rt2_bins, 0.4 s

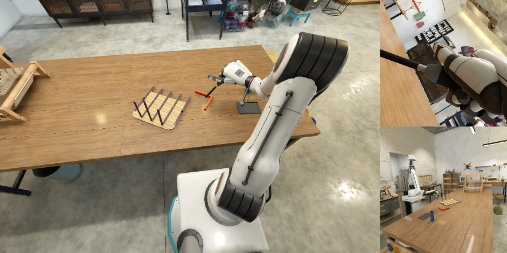R 717 -131 181, 70 13 -71, 48 65 59, 0, tips 92 136 113, 31 50 89, 8 53 78, -17 56 70, -41 64 74. Base. Camera 11 147 789, 53 -6 -85, -12 -99 0

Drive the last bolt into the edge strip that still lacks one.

0 145 196 150 115 104 167 255 128 128 128 128 128 128 128 128 128 128 128 128 128 128 128 128 128 128
